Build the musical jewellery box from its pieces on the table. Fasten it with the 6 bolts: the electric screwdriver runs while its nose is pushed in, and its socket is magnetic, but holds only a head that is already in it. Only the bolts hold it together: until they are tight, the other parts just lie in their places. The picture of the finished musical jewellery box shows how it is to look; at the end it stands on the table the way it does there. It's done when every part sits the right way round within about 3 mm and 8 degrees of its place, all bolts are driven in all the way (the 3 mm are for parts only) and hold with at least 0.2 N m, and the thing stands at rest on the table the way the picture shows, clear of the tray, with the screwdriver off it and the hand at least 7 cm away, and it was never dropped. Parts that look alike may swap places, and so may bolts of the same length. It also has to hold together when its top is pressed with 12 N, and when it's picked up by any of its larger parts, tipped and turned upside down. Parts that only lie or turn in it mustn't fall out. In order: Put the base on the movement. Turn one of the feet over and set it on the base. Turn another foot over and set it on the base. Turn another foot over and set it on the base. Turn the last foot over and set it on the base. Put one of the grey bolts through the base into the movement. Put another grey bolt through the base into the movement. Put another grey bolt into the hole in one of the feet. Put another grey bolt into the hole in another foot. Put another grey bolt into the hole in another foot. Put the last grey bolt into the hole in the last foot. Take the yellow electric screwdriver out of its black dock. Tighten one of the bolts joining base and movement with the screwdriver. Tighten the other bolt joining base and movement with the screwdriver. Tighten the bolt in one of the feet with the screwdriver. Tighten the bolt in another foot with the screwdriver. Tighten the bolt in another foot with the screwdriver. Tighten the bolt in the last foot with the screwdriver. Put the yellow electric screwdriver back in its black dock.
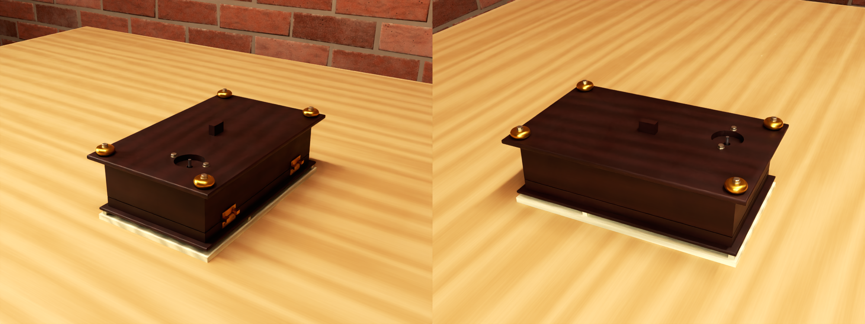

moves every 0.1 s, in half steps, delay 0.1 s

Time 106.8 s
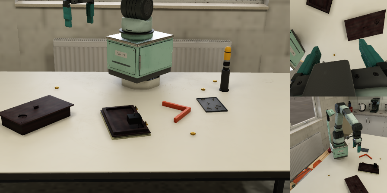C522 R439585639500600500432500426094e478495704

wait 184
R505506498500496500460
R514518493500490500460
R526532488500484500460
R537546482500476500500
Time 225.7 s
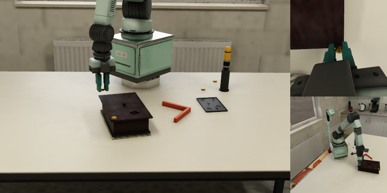C522 R460651638500600499409500459020e475517666

hold
hold
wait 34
R500500500502500501490
R500508500
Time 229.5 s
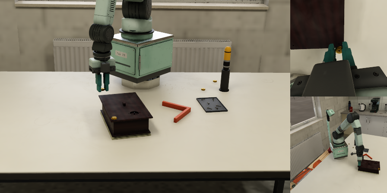C522 R460651639500600499409500459020e474517666

R500520500
R502526501
R502524501
R500518500
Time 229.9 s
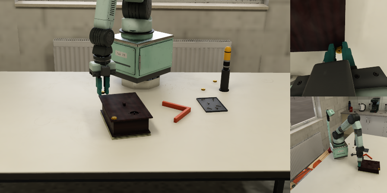C522 R460655639500600500409500459019e474520664

R500512500
R500506500
R500502500500500500514
R500500500500500500508
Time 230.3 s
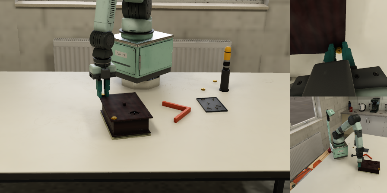C522 R460658639500600500409500459019e473522662

hold
hold
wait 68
R500498500500500500505
R509486500
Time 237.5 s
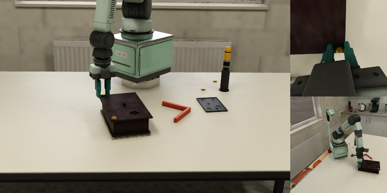C522 R460658639500600500409500459027e473522662

R521472497500502500500
R551474491500504500500
R579488487500504500500
R596498488500506500500
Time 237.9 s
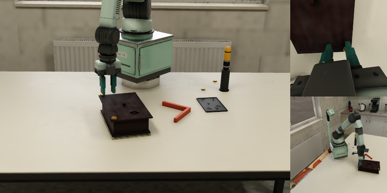C522 R466653638500600500408499460032e478518664

R604498490500506500500
R612498498500508500500
R611498509501508498500
R607498522499508497500
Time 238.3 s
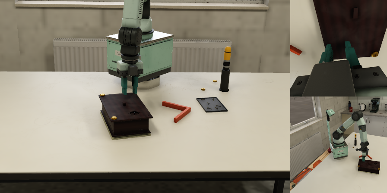C522 R490653636499600500406499465032e495518663

R605498530498508499500
R604498538500508500500
R604498547500508500500
R599498554500508500500
